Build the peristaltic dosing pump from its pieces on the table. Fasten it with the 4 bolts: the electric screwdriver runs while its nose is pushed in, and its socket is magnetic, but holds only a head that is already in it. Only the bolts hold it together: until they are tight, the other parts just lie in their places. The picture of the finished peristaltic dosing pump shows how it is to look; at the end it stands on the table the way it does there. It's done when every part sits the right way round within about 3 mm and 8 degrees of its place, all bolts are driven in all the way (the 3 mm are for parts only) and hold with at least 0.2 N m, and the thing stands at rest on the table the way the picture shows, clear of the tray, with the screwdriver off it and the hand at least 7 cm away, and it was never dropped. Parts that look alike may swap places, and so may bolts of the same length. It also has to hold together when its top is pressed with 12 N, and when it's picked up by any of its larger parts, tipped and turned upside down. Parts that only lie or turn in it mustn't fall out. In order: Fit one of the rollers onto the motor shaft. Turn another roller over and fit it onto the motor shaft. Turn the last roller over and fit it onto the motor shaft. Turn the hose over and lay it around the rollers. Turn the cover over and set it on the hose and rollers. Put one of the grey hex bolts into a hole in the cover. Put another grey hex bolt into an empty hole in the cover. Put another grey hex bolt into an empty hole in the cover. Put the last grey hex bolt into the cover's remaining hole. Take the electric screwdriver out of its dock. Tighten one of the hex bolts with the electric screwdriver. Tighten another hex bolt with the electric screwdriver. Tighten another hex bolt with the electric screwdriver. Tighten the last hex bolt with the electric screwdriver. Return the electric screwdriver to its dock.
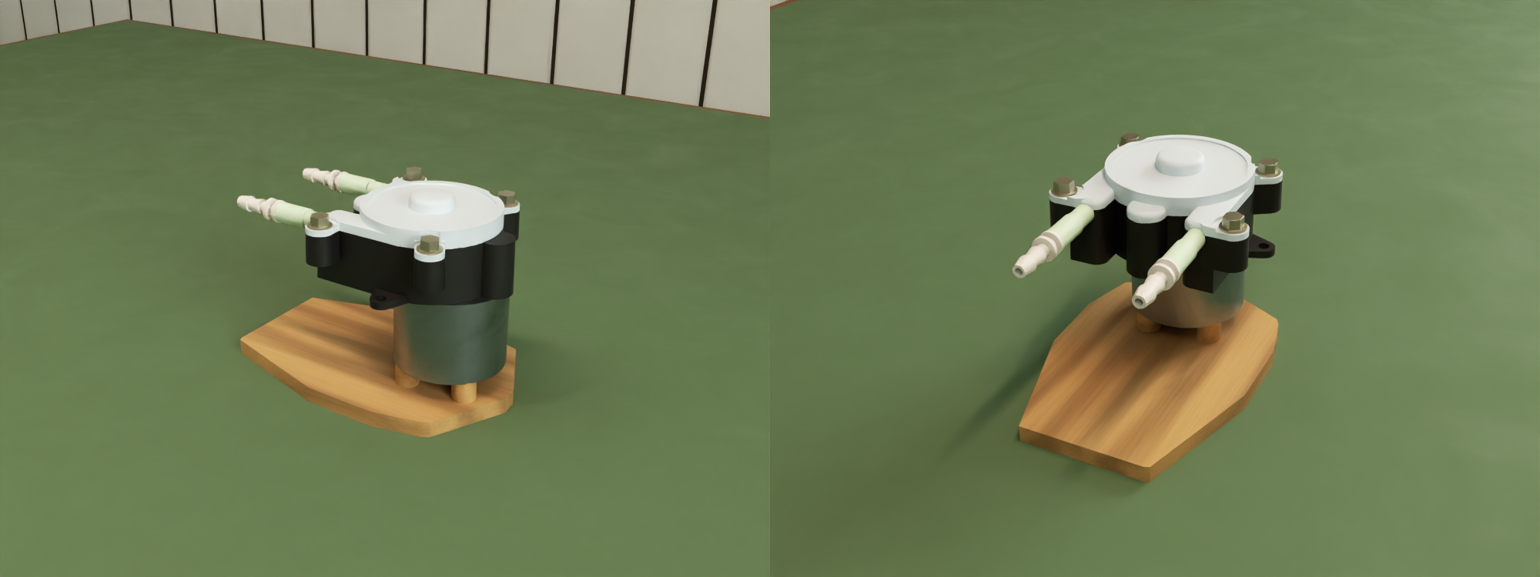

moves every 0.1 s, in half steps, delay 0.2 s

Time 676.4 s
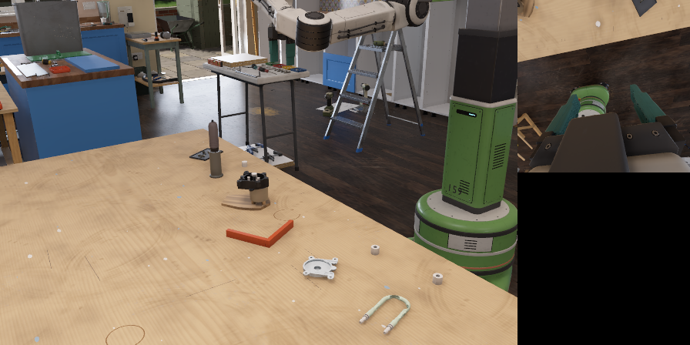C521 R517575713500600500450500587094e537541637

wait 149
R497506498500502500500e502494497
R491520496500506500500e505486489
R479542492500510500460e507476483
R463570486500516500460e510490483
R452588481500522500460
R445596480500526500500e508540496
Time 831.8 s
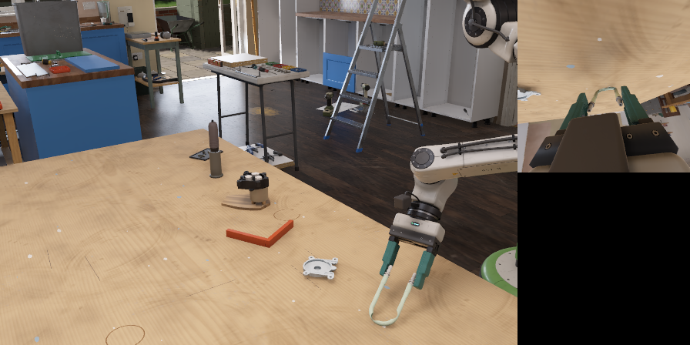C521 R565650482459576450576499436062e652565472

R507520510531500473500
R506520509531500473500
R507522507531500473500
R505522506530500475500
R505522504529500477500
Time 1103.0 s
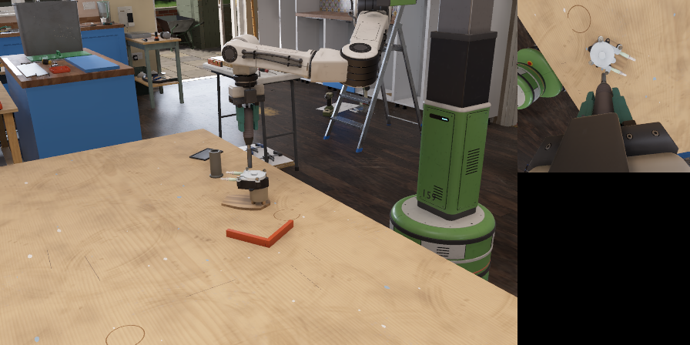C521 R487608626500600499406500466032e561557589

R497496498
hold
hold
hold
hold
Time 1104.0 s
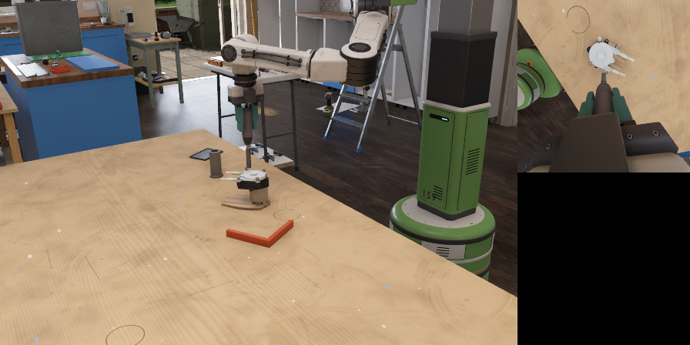C521 R487608625500600499406499466032e560557589

hold
hold
hold
hold
hold
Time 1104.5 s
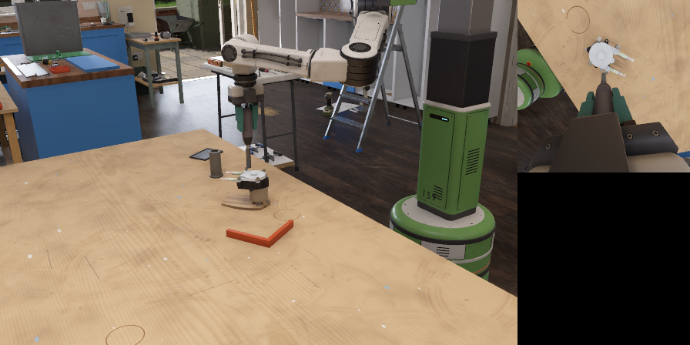C521 R487608625500600499406499466032e560557589

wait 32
R502496501
R502494504
R503492502
R501490498
R500490490
R497494483
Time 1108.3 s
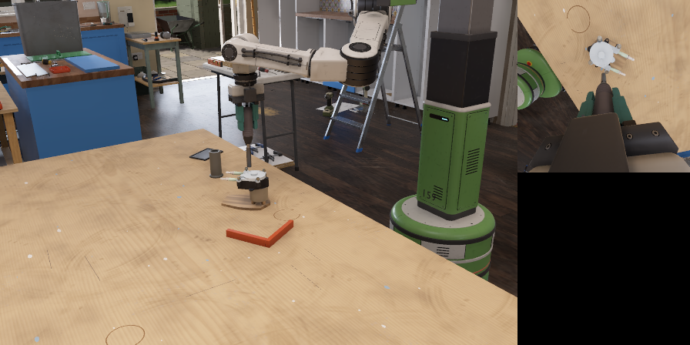C521 R487607626500600499406499466032e560557589

R496496482
R496498485
R497498490
hold
hold
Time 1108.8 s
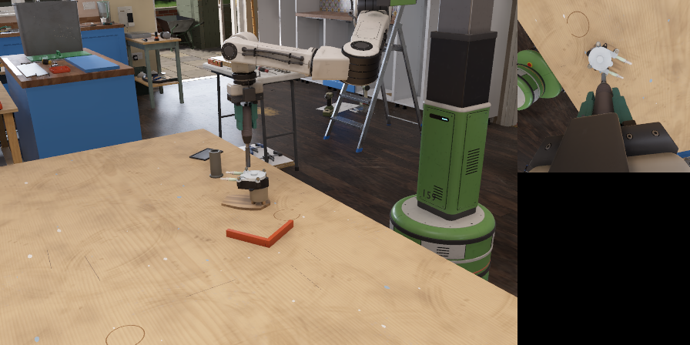C521 R486606622500600499406499466032e561556589

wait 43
R499498502
R496498505
R496498509
R495498511
R494498508
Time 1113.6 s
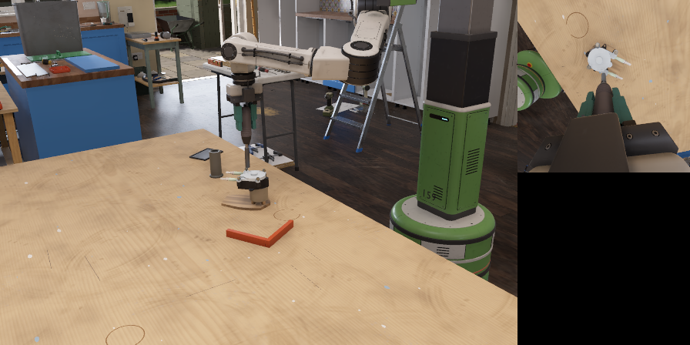C521 R486606622500600499406499466032e561556589

R496498505
hold
hold
hold
hold
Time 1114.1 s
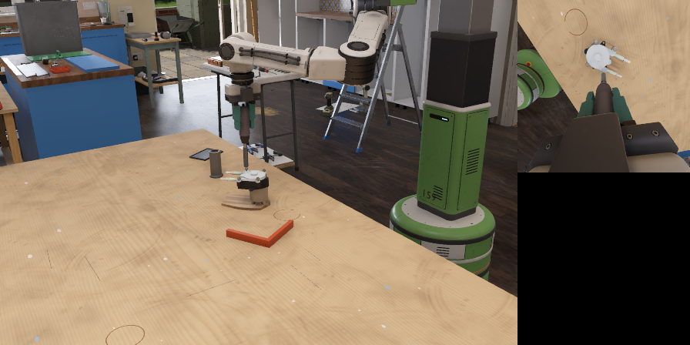C521 R485607624500600499406499466032e559556589

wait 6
R500500500
hold
R501502498e501494498
R501502498
R500502500
R499502502
R500502500
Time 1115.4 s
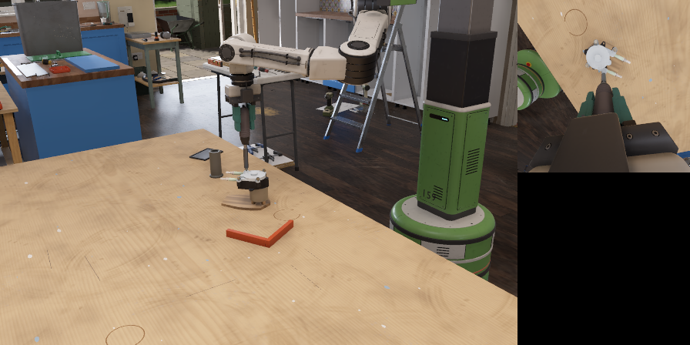C521 R485607624500600499406499466032e559556589

R502500501
R502500501
hold
R500500500
R500502500
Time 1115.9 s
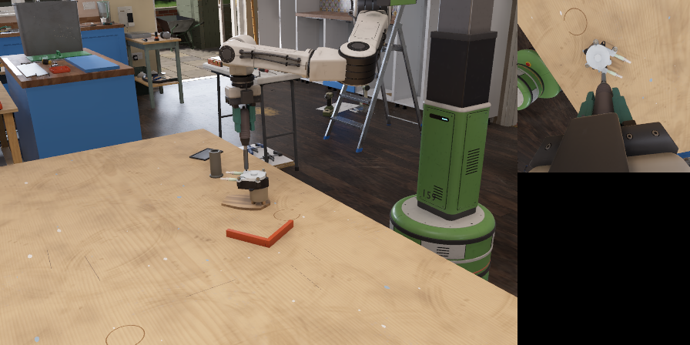C521 R485608624500600499406499466032e559557589

hold
R500504500
hold
R500506500
hold
hold
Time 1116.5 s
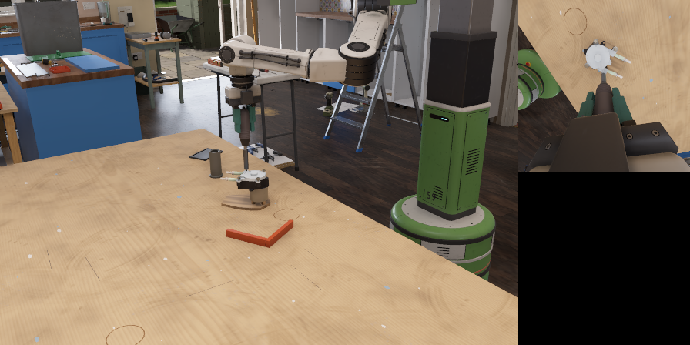C521 R485609624500600499406499466032e559557589

R500506500
hold
hold
hold
hold
